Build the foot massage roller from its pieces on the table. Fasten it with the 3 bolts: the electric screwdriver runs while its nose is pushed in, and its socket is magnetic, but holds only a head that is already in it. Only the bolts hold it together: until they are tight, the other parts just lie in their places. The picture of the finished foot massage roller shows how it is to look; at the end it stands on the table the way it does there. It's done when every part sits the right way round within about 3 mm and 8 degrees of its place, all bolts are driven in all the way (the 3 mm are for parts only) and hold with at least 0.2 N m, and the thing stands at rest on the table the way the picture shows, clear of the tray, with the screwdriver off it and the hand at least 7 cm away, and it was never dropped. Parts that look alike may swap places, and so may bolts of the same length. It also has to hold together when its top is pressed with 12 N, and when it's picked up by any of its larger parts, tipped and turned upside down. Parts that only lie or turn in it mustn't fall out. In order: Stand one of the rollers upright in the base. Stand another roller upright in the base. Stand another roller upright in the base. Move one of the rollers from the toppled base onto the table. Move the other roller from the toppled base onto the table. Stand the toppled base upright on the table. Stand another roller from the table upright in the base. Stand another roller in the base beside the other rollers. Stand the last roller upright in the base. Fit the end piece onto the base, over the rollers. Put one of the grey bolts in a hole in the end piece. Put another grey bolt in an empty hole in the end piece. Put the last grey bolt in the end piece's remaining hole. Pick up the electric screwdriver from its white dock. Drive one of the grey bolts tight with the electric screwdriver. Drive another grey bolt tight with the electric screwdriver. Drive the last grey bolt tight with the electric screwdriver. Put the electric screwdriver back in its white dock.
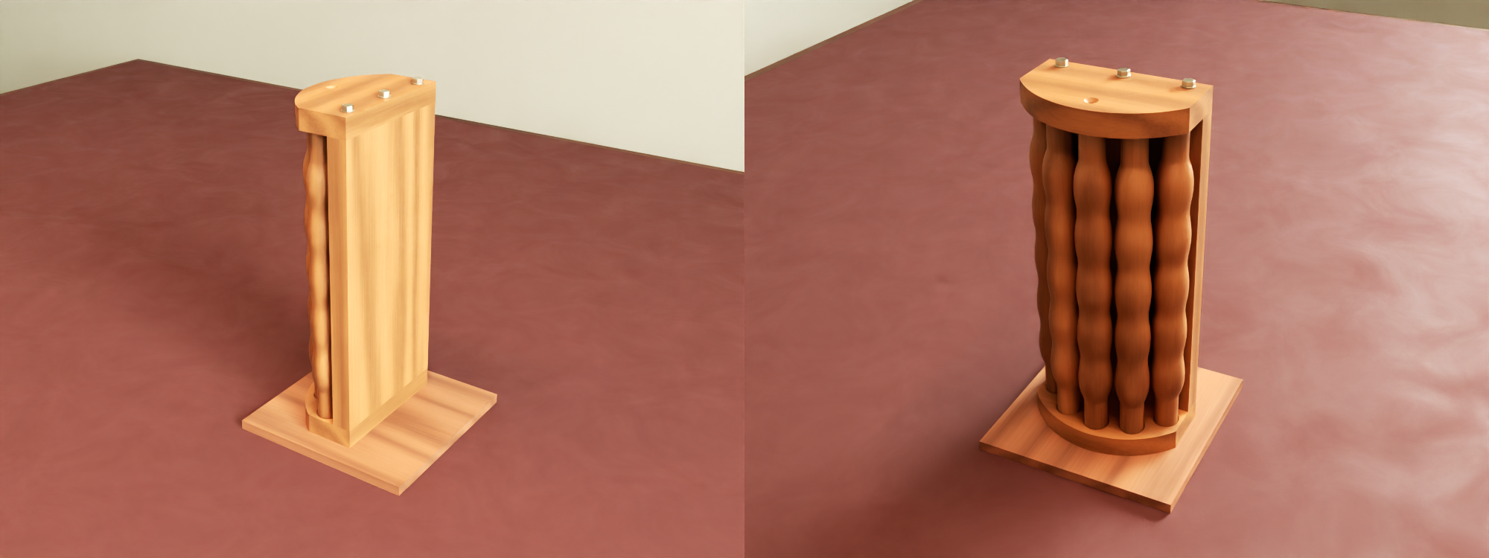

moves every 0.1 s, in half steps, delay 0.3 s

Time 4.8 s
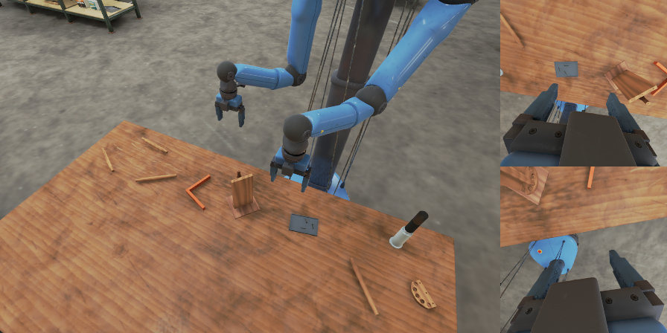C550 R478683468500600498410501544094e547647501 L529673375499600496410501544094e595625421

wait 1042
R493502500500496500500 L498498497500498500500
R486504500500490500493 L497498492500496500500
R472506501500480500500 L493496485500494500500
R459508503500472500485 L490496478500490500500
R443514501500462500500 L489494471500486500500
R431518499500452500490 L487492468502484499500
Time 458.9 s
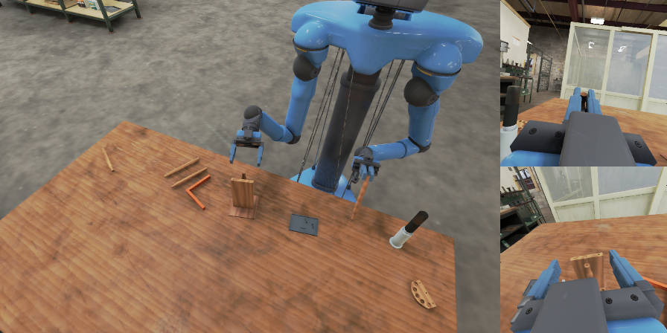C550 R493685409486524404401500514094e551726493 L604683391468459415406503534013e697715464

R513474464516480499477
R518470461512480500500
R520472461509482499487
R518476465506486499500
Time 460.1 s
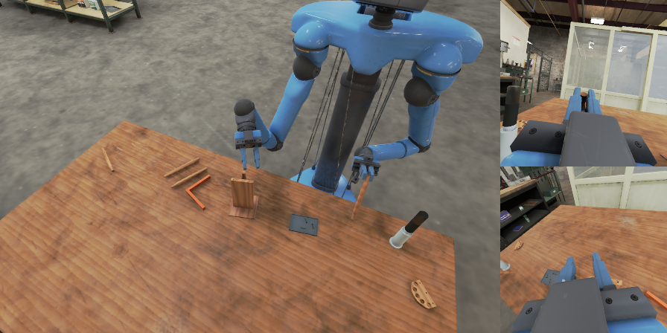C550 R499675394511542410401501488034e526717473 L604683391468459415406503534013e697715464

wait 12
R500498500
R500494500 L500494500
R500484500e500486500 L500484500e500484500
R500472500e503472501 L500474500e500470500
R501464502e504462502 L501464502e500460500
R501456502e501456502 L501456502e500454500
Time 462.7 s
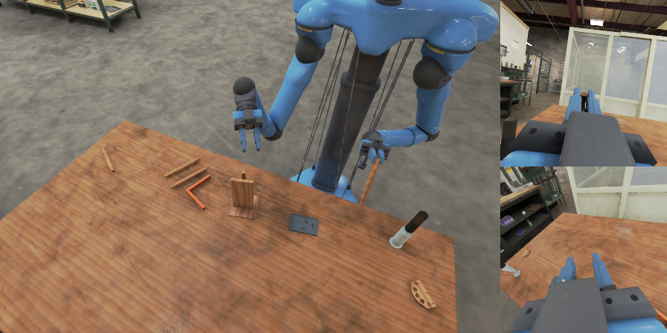C550 R499648394511541409401500488034e523694470 L604656391467459415406504534013e697694465

R499440498e545402533 L496440498e502370496
R500448500e549406537 L496448498e502370496
R500454500e552412541 L496456498e504374495
R497464499e552420541 L494466499e504384495
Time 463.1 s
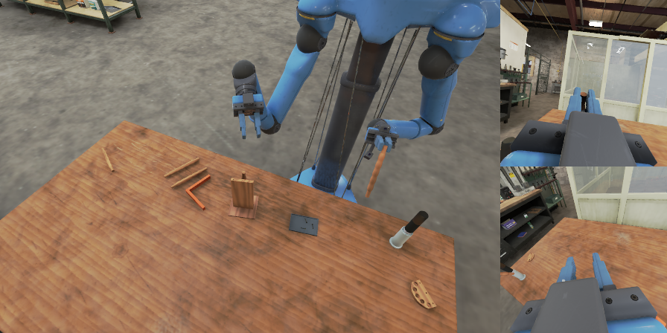C550 R499636394511540409401500489034e520685468 L604644391467459415406504535013e696687465

R497476499e551434539 L494478499e504398495
Re547448537 Le502416496
R500496500e540462529 Le502436496
Re527474521 Le501456497
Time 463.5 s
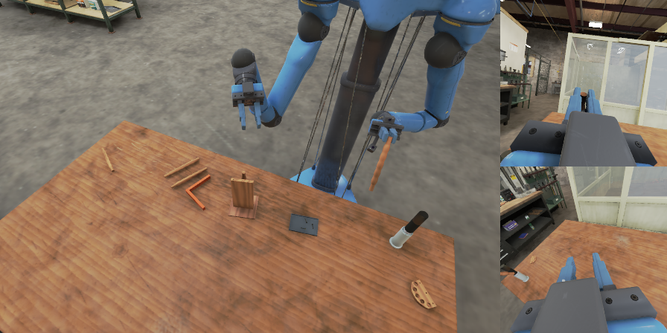C550 R499627394511540409401500488034e522674469 L604635391467459415406504535013e696674465

hold
hold
L500498500
hold
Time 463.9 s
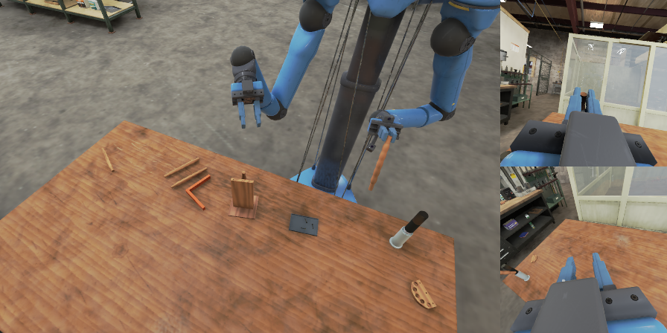C550 R499626394511541410401501488034e526669472 L603634391468458415406503534013e697667464

hold
hold
hold
hold
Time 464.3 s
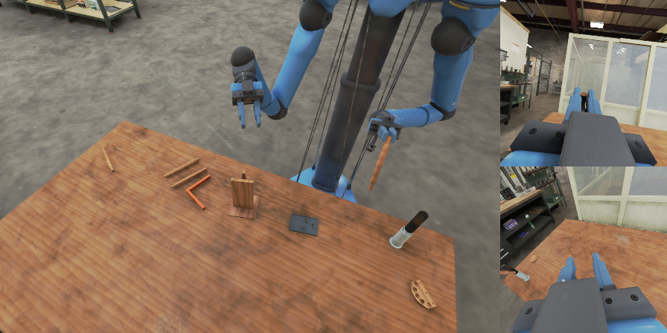C550 R499626394511541410401501488034e527669473 L603635391468459415406503534013e697666464

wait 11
B500498500
B500492500
B500483500
B500475500
B500469500
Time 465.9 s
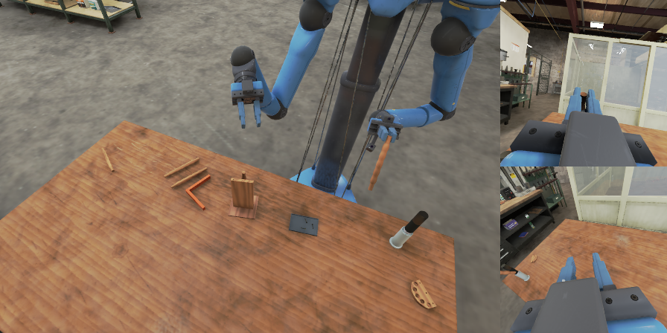C550 R499626394511542410401500488034e525669473 L603635391468459415406503534013e695666465

B500463500
B500457500
B501452500
B501448500
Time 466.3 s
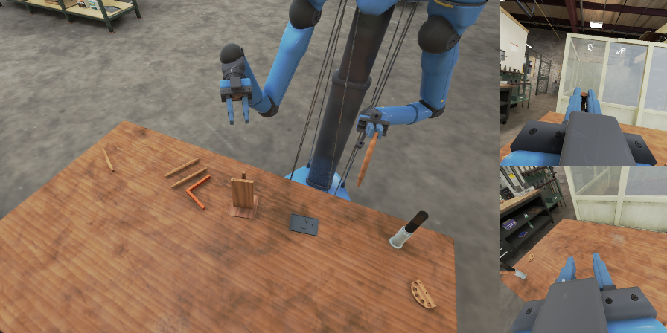C550 R488626399511541410401501488034e517669477 L592635396468459415406503534013e687666469

B500446500
B500444500
B500443500
B500444500
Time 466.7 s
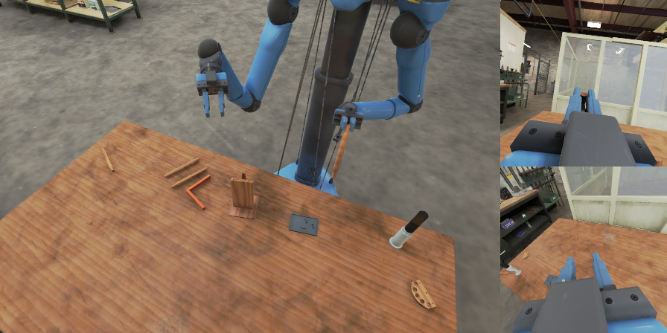C550 R469626409511541410401501488034e498669486 L573635405468459415406503534013e668666478

B501446500
B501448500
B500452500
B500457500
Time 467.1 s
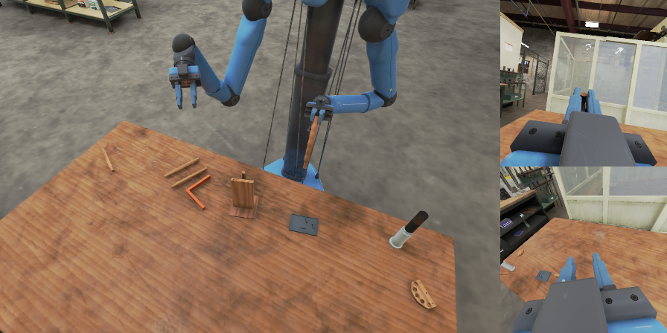C550 R446626420511541410401501488034e476669497 L550634417468459415406504534013e646666489

B500463500
B500469500
B500475500
B500483500
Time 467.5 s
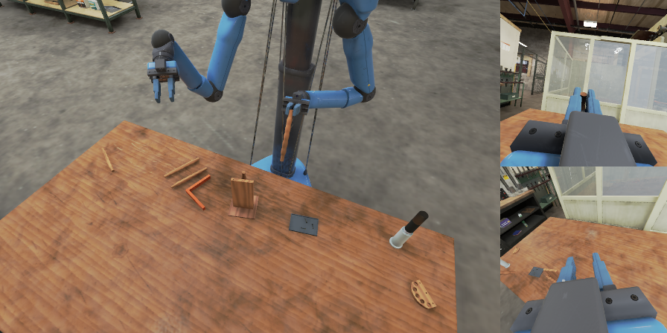C550 R427626429511541410401501488034e456669506 L531634425468459415406504534013e626666498

L505500497 B500491500
hold
hold
hold
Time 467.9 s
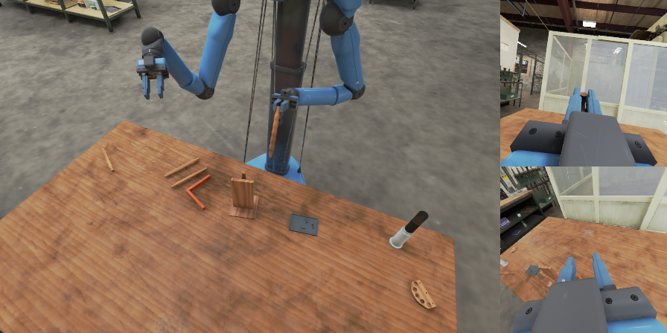C550 R418626433511541410401501488034e446669511 L522634430468459415406504534013e616666503

hold
hold
hold
hold
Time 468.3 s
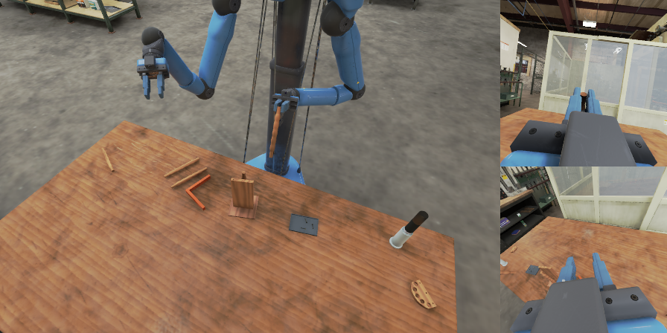C550 R419626433511541410401501488034e446669511 L523634429468459415406503534013e616666503

hold
hold
hold
hold
